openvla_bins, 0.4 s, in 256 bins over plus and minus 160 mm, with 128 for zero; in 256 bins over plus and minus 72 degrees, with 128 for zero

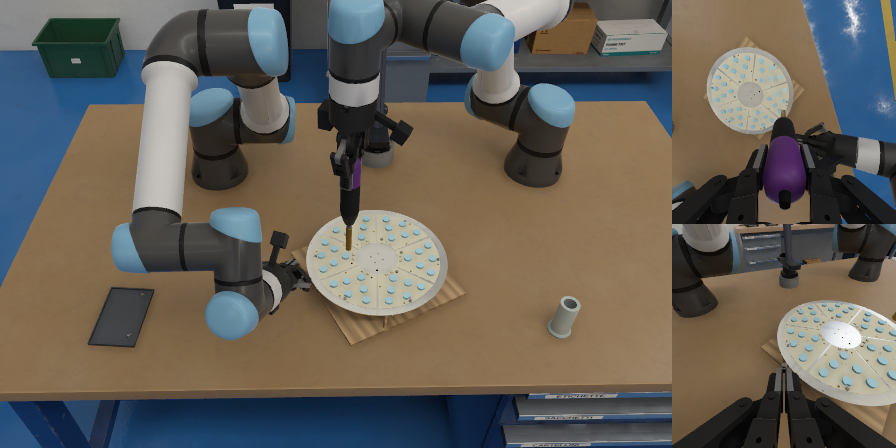R -90 86 1172, 25 -19 95, 95 24 -20, 2. L 25 -91 1016, -1 72 69, -36 65 -67, 35. Camera 1034, 0 -71 -70

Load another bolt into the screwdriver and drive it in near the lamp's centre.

179 118 121 144 172 155 0 128 128 128 128 128 128 75
